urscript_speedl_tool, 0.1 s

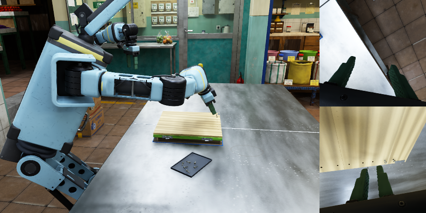R 251 463 1212, 41 89 20, -14 -16 98, 17. L -172 296 1551, 0 100 0, -59 0 81, 66. Base. Camera 563, -1 34 94, 100 3 0

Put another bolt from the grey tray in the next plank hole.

speedl(in_tool([0.065, -0.166, -0.118, -0.31, 0.56, 0.69]), a=5) # right
rq_move(206) # right
speedl(in_tool([0.000, 0.000, 0.000, 0.00, 0.00, 0.00]), a=5) # left
rq_move(101) # left
set_base([0.000, 0.000, 0.00])
